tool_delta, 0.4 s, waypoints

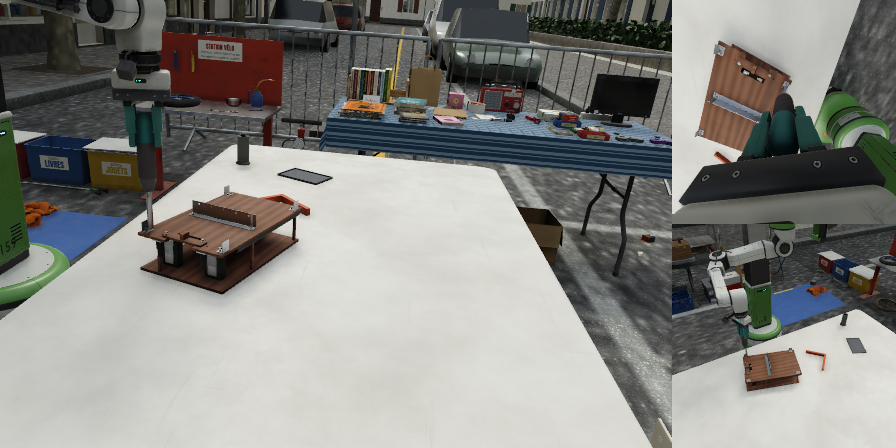R -332 247 999, 1 100 -1, -97 0 -25, 32. Base. Camera 1266, 2 36 93, 100 -7 0

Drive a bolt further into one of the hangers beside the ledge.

R500500506500500502468
